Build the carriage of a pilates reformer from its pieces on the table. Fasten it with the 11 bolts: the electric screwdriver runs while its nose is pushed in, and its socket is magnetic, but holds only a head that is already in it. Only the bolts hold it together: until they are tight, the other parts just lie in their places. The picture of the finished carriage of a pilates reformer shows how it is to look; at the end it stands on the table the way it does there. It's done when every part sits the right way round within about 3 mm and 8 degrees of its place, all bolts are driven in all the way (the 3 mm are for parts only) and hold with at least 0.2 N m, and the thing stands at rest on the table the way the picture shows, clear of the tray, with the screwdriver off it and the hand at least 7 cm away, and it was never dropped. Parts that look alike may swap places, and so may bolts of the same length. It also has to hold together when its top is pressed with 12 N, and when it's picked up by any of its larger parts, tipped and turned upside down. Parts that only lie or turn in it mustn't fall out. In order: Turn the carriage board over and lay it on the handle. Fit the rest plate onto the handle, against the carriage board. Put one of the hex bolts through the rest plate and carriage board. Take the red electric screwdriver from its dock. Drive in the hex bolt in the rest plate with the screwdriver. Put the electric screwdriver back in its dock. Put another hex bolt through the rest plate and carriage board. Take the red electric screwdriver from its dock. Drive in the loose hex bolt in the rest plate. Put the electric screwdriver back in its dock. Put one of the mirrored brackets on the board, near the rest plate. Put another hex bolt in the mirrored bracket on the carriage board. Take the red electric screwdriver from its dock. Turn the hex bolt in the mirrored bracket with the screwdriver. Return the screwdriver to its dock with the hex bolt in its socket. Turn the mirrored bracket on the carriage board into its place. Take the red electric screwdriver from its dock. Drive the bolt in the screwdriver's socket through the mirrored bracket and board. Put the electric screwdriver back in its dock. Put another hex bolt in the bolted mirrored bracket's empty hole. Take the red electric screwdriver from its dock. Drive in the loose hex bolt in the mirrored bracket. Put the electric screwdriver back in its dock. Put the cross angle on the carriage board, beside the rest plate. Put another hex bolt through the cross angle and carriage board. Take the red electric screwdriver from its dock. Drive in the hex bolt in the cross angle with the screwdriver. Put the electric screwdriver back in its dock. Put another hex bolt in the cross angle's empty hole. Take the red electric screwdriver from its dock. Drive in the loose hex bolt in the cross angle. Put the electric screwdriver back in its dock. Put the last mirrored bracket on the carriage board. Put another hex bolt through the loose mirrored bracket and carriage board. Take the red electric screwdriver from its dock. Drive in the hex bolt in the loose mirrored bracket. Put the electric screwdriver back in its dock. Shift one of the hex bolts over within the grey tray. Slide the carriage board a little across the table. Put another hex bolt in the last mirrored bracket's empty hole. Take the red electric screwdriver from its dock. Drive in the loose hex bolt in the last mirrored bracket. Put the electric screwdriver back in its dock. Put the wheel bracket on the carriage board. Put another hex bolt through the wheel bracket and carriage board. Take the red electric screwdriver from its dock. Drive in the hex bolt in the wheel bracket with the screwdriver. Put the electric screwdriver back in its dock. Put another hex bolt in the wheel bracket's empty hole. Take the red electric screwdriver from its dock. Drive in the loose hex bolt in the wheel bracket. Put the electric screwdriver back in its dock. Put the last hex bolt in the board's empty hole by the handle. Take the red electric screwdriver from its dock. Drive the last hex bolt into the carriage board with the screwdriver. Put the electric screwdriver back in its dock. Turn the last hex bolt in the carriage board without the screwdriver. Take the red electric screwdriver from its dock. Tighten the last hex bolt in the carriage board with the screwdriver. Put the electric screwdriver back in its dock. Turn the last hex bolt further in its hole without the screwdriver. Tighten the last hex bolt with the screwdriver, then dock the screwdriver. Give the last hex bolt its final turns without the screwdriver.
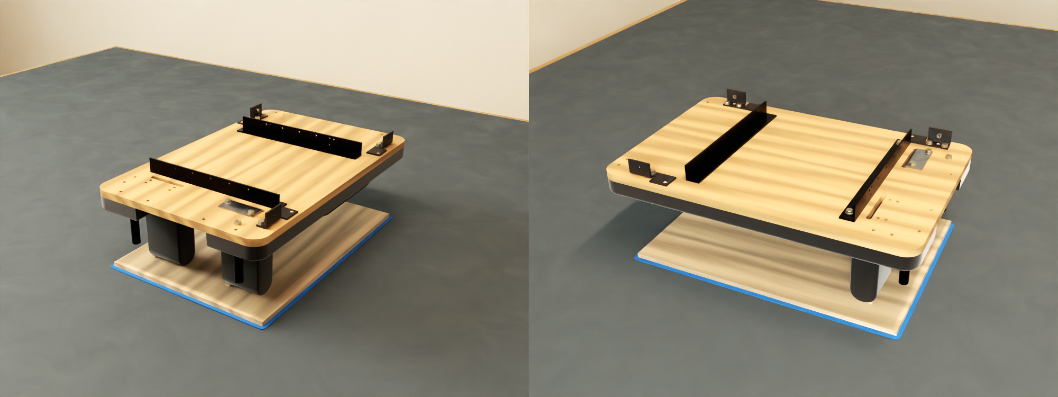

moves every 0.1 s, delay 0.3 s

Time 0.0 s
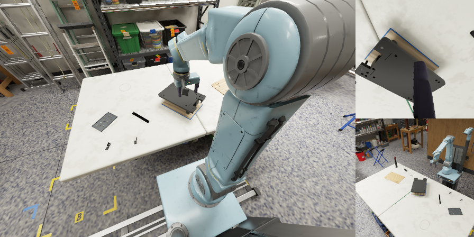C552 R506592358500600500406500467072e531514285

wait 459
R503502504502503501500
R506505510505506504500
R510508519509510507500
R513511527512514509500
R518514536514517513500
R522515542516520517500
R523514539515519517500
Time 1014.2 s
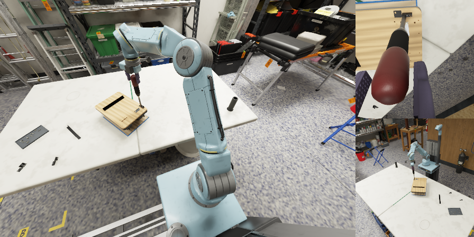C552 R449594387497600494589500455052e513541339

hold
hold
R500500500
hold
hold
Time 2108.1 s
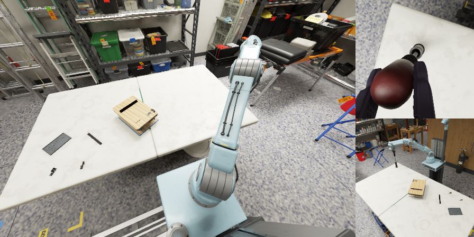C552 R621609410536588470436500424034e566560353

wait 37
R500502500
R500509500500499499500
R500518500
R500526501500500500500
R501532501
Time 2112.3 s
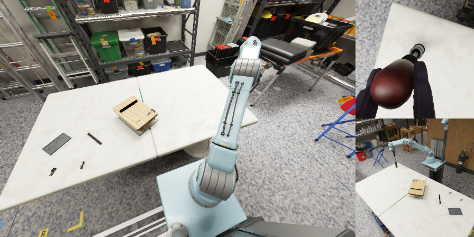C552 R621610410536588470435500424034e566560353

R502536500
R500536499
R499531499
R499524499
R500518500
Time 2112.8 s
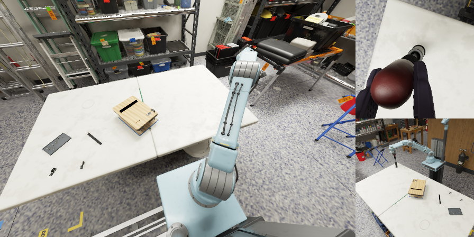C552 R622626411537588470436500423034e567563355

R500510501
hold
R500500500
hold
hold
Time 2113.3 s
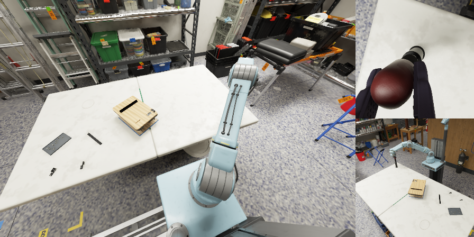C552 R621638410537588470436500423034e568567357

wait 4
R499501500
R499503501
R499504501
R499503501
R499502501
R499502501
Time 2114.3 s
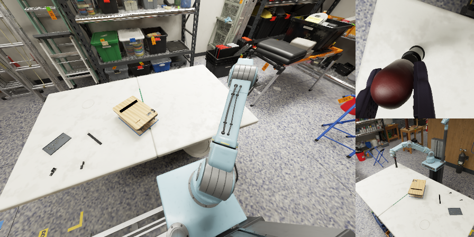C552 R621640411537588470436500423034e568568357

hold
R499500500
R499500500
R500501501
hold
